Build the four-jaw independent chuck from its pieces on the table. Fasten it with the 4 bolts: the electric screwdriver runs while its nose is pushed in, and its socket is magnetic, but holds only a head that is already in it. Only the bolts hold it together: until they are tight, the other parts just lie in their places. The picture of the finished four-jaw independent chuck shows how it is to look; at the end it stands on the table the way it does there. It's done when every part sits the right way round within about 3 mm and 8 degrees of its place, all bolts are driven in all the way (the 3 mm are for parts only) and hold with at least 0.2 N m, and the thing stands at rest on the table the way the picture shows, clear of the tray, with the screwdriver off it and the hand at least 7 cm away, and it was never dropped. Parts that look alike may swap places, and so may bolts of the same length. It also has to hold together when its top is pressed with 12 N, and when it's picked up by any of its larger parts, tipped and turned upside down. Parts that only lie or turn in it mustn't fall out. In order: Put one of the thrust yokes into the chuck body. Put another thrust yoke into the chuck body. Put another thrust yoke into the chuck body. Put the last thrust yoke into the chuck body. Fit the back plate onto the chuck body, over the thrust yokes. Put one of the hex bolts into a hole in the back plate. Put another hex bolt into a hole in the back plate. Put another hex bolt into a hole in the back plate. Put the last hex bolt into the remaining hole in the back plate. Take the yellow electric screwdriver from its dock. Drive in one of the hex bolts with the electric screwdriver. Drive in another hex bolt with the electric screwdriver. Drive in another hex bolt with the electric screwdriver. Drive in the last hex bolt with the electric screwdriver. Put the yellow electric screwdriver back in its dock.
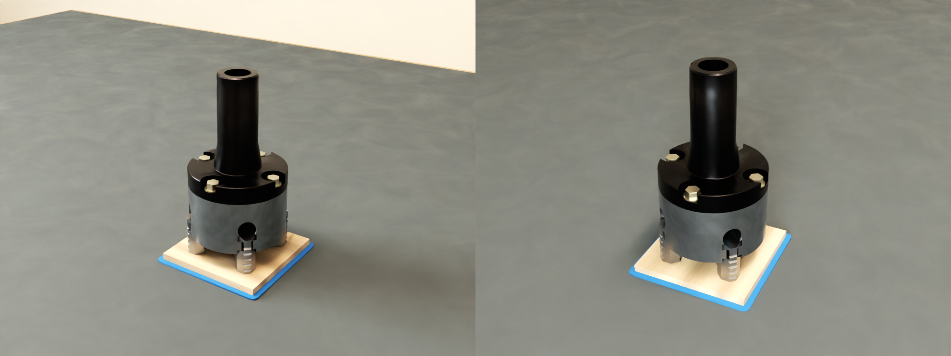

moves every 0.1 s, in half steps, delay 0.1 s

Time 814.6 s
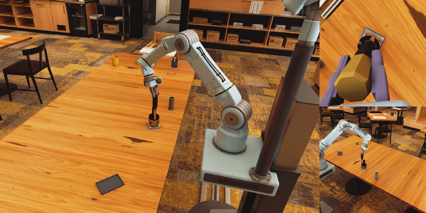C530 R496665564528593475434500425030e530573529

hold
hold
hold
hold
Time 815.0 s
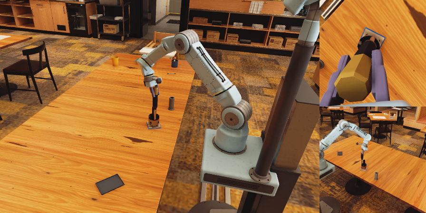C530 R496665564528593475434500425030e530573529

hold
hold
hold
hold
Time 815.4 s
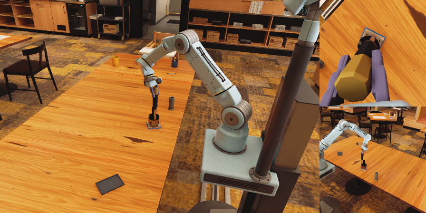C530 R496665564528593475434500425030e530573529

hold
hold
hold
hold
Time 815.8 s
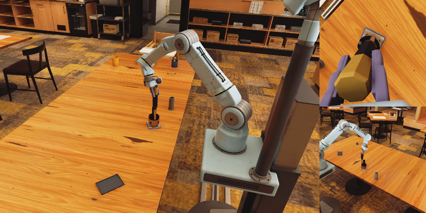C530 R496665564528593475434500425030e530573529

hold
hold
hold
hold
hold
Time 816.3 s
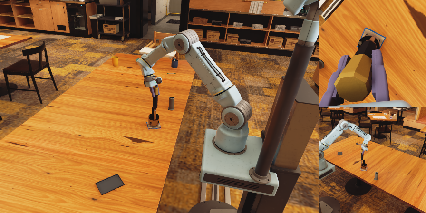C530 R496665564528593475434500425030e530573529

hold
hold
hold
hold
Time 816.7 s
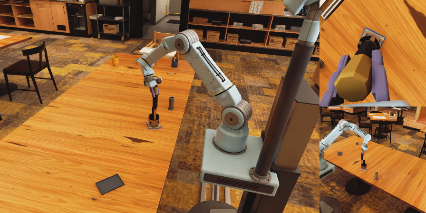C530 R496665564528593475434500425030e530573529

hold
hold
hold
hold
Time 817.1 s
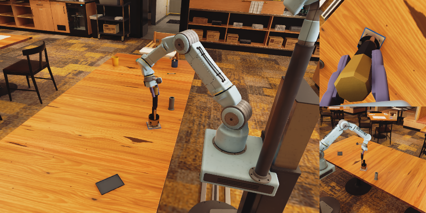C530 R496665564528593475434500425030e530573529

hold
hold
hold
hold
hold
